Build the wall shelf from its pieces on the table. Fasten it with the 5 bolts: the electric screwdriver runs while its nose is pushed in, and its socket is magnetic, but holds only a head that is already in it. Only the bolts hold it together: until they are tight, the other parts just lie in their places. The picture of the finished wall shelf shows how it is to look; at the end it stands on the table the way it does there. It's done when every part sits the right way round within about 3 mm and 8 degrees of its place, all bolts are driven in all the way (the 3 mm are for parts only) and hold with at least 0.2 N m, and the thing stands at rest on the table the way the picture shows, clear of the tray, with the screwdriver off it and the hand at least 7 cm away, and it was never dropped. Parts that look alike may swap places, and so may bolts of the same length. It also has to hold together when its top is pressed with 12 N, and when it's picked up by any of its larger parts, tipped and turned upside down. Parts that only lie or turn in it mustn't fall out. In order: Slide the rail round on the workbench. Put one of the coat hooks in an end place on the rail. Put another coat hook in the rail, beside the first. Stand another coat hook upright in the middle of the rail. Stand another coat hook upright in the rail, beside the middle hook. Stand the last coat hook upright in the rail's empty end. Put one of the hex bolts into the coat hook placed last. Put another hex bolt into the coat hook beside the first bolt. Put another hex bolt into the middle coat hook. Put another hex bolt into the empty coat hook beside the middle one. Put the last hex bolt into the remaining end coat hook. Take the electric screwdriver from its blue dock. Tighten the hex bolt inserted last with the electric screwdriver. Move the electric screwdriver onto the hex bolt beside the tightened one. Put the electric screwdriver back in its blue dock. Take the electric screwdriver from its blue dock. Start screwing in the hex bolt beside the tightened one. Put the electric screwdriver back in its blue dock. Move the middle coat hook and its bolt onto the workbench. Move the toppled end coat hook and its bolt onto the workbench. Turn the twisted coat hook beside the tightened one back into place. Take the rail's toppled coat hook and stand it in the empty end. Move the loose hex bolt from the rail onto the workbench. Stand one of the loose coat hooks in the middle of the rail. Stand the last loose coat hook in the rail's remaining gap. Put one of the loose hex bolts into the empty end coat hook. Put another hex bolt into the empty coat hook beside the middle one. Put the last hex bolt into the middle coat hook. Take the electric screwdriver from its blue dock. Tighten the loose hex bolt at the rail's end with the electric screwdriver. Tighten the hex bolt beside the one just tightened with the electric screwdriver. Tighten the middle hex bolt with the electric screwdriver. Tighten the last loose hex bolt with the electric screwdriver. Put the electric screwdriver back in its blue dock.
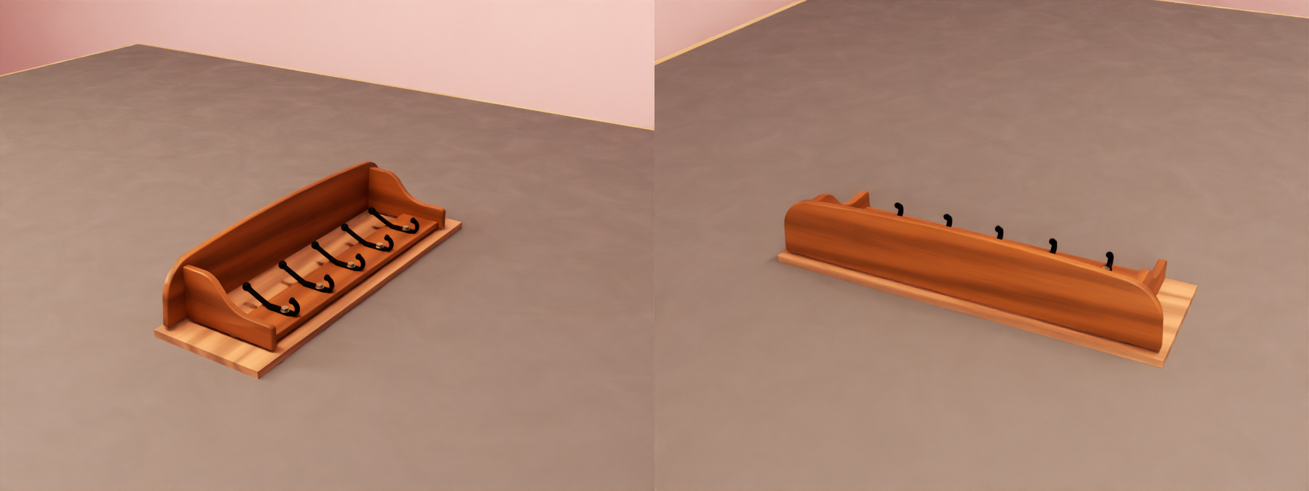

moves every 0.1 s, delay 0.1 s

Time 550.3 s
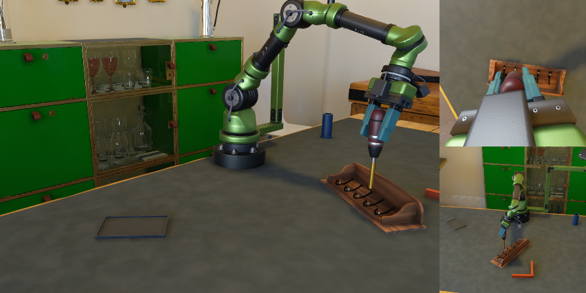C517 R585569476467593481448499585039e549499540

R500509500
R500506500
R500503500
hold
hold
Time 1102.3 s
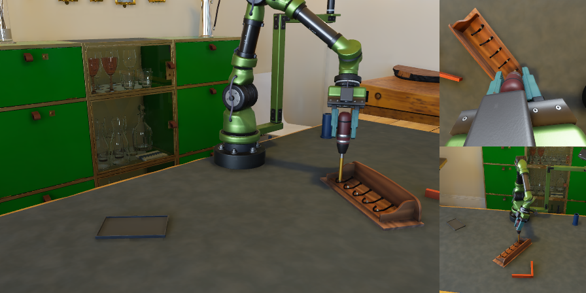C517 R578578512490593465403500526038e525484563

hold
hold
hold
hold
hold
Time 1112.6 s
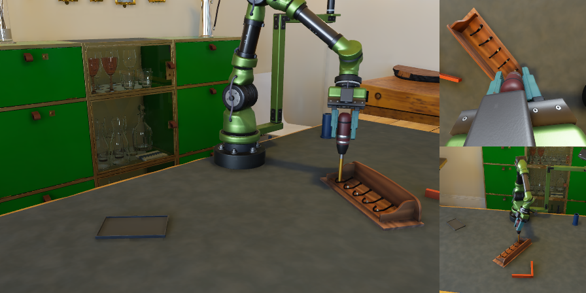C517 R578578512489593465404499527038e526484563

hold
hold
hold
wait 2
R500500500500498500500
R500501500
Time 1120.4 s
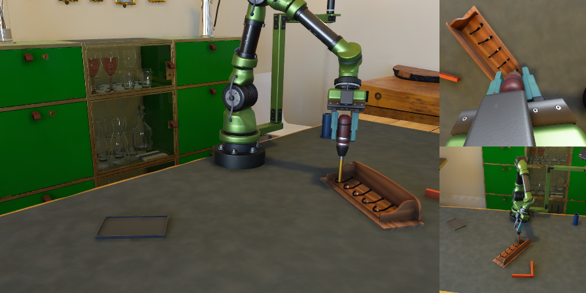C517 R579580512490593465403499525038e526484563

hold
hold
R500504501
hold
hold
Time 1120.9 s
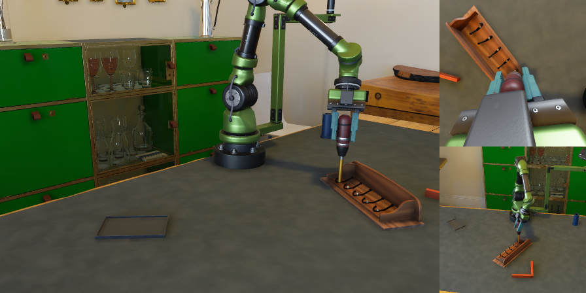C517 R579580512490593465403499525038e526484562

hold
hold
hold
R499504500500500500500
hold
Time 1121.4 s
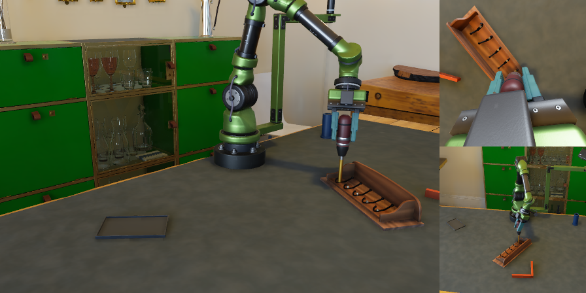C517 R579580512490593464403499525038e526484562

hold
hold
hold
hold
hold
R499503500501500500500
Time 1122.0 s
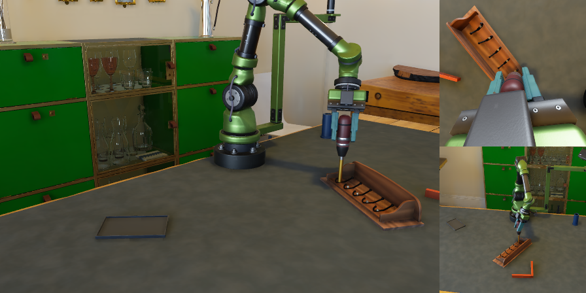C517 R579580512490593464403499525038e526484562

R499501499
R500501497503500501500
R501502493507500502500
R502503489510500502500
R502505486512500503500
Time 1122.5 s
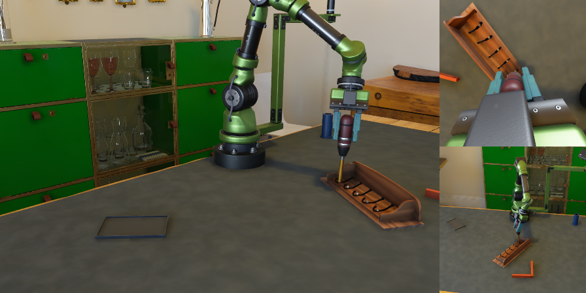C517 R579580510489595472403496524038e528484561

R503506483514500503500
R503507481516501503500
R503508481516500504500
R503509483514500503500
R502507486511500502500
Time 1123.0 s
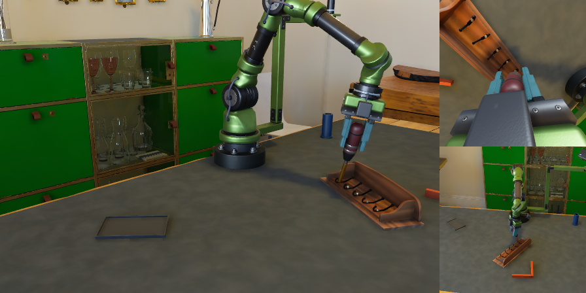C517 R581582502482598499404482521038e538491547

R502503489508500502500
R501498493504500501500
R500492498500500500500
R500488502496500499500
R499486505491500498500
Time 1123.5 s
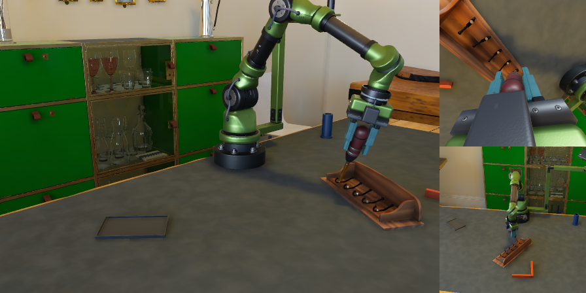C517 R582581497479597511404478519038e542495539

R499486505487500497500
R500487503485500497500
R500489502484500497500
R499491502484500496500
R499494503485500496500
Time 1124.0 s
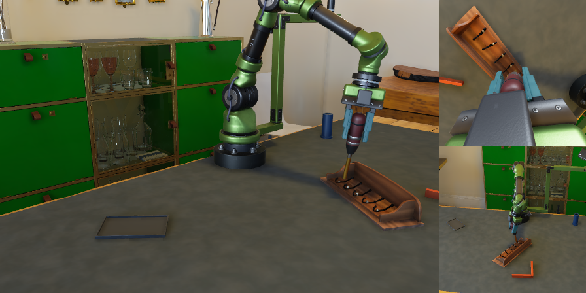C517 R582575499486598484403490523038e535488551

R499496504487500497500
R499497504490500498500
R499498503494500499500
R500499503497500499500
hold
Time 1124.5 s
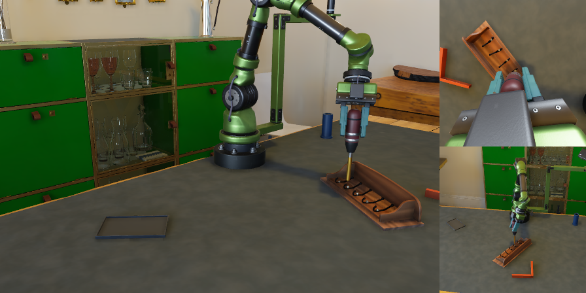C517 R581574501490593465403499524038e529485559

hold
hold
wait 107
R500500500
R500501500
R501503500
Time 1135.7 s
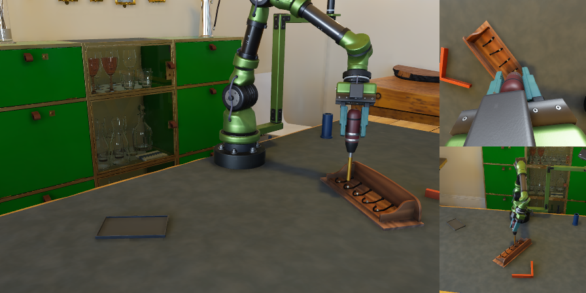C517 R581574501491593465403500525038e528485559

R501505500
R500506500
R500505500
R500503500
R500501500
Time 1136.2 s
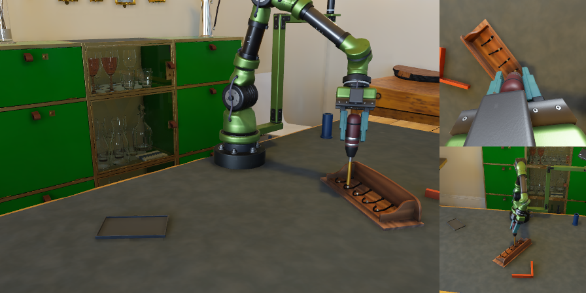C517 R581577501491593465403500525038e530485559

R500500500
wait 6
R500499501500502500500
R500499501500504500500
R500500501500504500500
hold
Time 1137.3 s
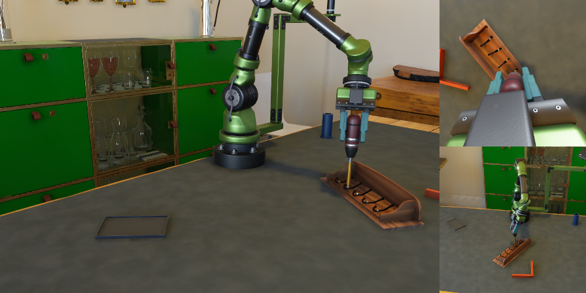C517 R581577501490593465404500527038e530485558

R500499500
hold
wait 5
R500499500500502500500
R500499500500503500500
R501499500500502500500
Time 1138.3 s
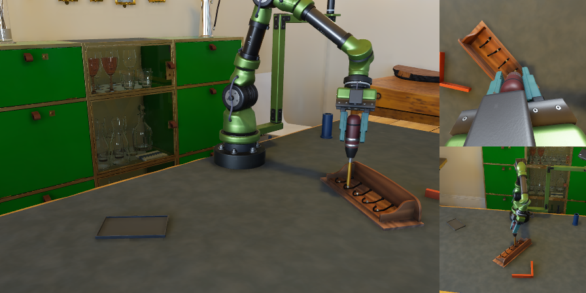C517 R581577501488593466405500531038e531486558

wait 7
R499499500
hold
hold
hold
hold
hold
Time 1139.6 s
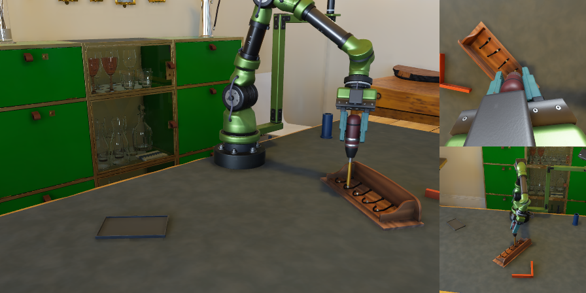C517 R581577501488593466405500532038e531486558

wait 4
R500500500
R500502500
R500503500
hold
hold
hold
R500500499
hold
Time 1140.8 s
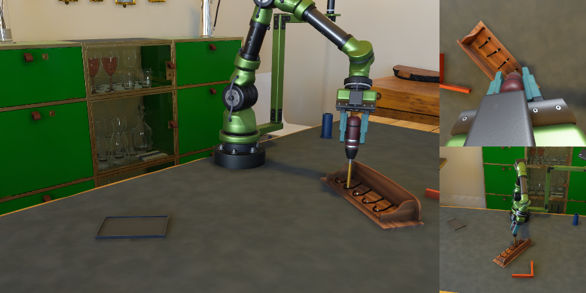C517 R581578501488593466405500532038e531486558

hold
R500500499
hold
hold
hold
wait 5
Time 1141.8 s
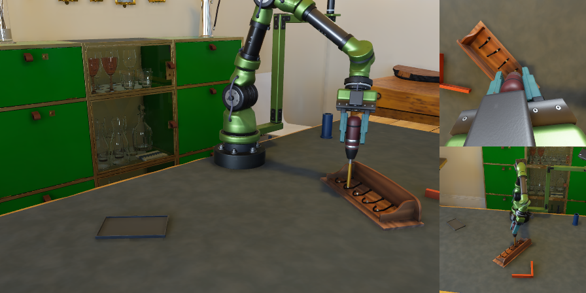C517 R581578501488593466405499532038e532486557

R500500499
R500500498499498500500
R500500497499497500500
hold
R499500499498499500500
hold
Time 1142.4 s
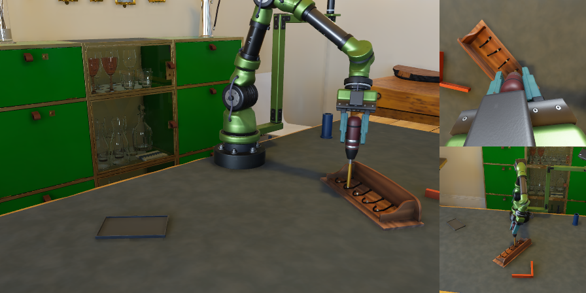C517 R581578501489593466404499529038e531486557

hold
hold
hold
Re503500503
hold
hold
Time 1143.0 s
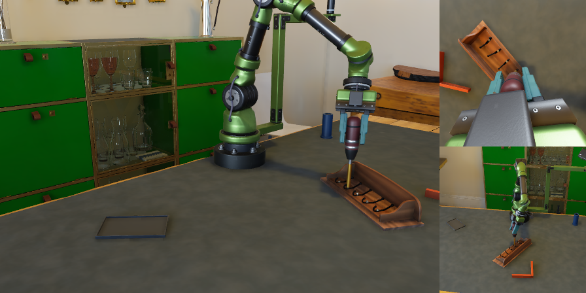C517 R581578501489593465404500529038e531486558

hold
R500499500500501500500
R500499500500502500500
hold
hold
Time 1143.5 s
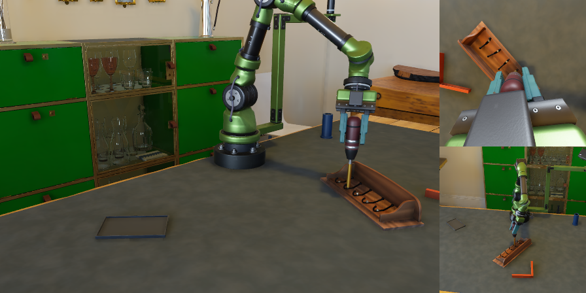C517 R581578501489593466405500531038e532486558

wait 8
R500500501
R500500501500501500500
R500502501
R500504501
R500505501500500500500
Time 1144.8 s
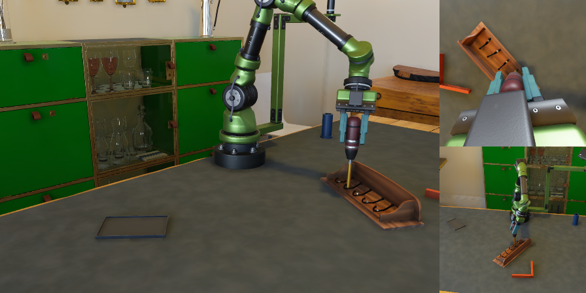C517 R581578501488593465405500531038e532486558

hold
R500504501
hold
hold
hold
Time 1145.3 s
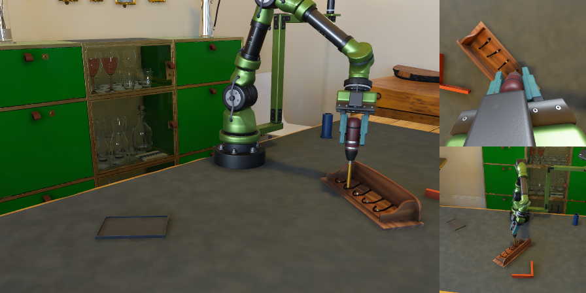C517 R581579501488593465405500531038e532486558

hold
hold
hold
hold
hold
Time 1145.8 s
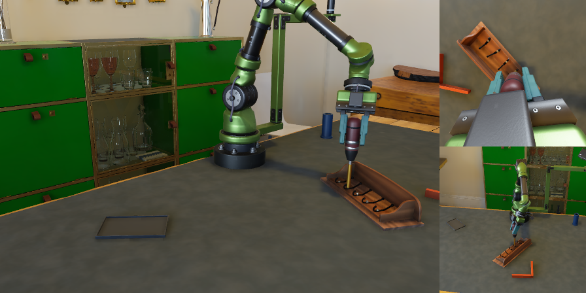C517 R581579501488593465405500531038e532486558

hold
hold
hold
hold
hold
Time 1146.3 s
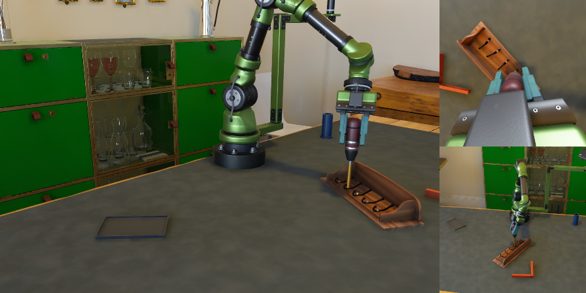C517 R581579501488593465405500531038e532486558

hold
hold
hold
hold
hold
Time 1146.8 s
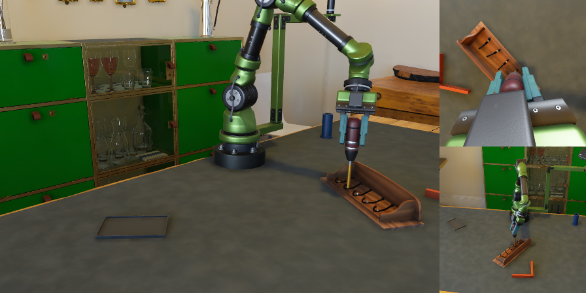C517 R581579501488593465405500531038e532486558

hold
hold
hold
hold
hold
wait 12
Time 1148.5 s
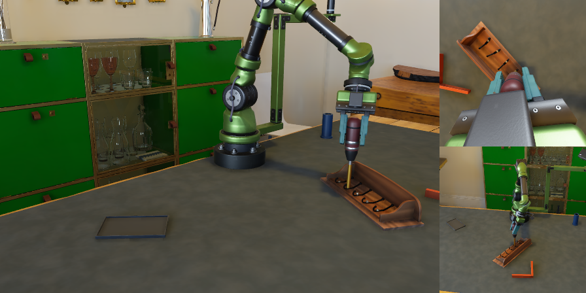C517 R581579501488593465405500531038e532486558

hold
hold
hold
hold
hold
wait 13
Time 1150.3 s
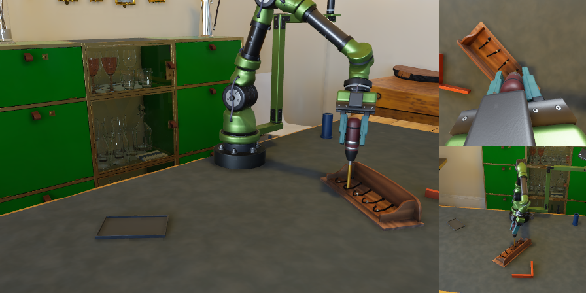C517 R581579501488593465405500531038e532486558

hold
hold
hold
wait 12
R500504500
hold
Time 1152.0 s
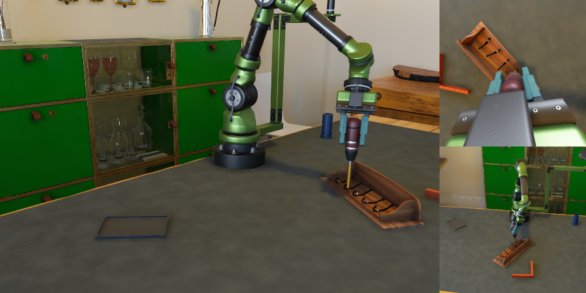C517 R581579501488593465405500531038e532486558

R500504501
hold
hold
hold
hold
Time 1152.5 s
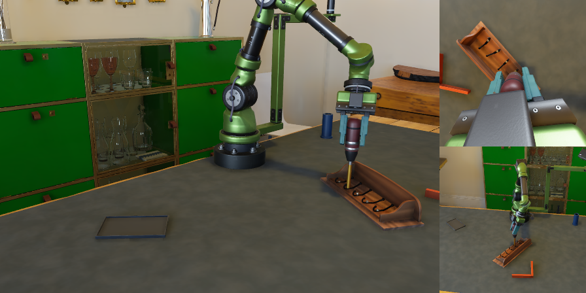C517 R581579501488593465405500531038e533486558

hold
R500504500
hold
hold
hold
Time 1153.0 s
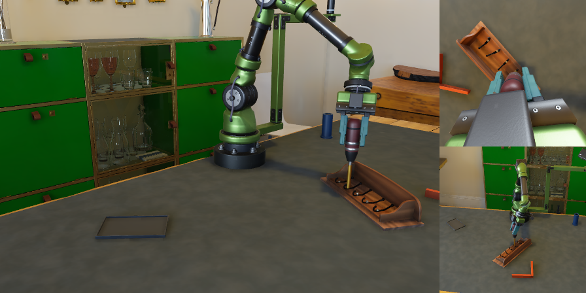C517 R581580501488593465405499531038e533486558

hold
R500504501
hold
hold
hold
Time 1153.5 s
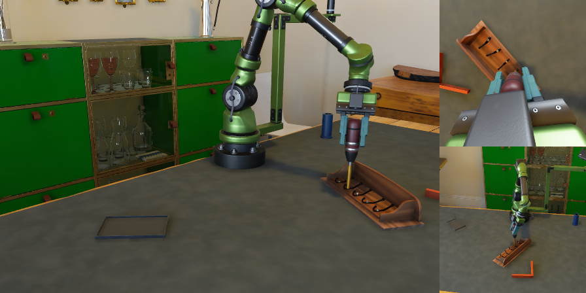C517 R581580501488593465405500530038e533486558

hold
hold
hold
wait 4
Re504501502
hold
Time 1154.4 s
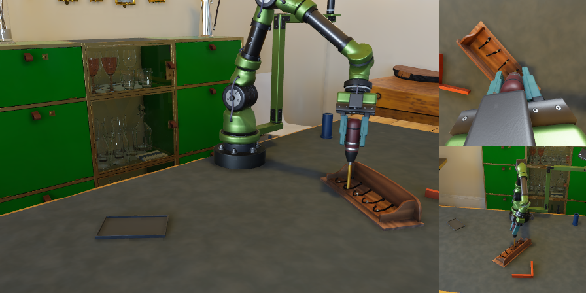C517 R581580501488593465405500531038e533486558

hold
hold
R500503500501500500500
R500502499502500500500
R500501497504500501500
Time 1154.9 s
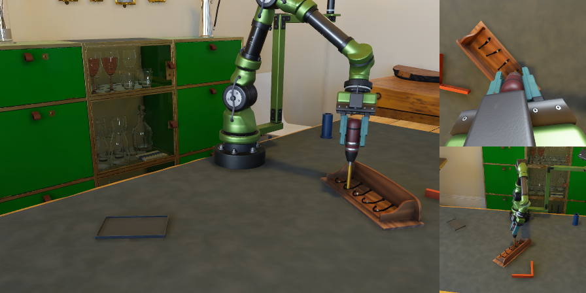C517 R581580501488593465405499531038e533486559

R501502493507500501500
R502504489510501502500
R503505486513501503500
R503507483515500503500
R503508482516499503500
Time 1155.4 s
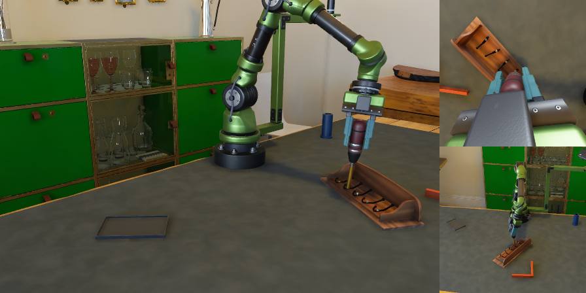C517 R582580496484597481405490531038e539489552

R504508482515500503500
R503509483514500503500
R503507486511500502500
R502503490508500502500
R501498494
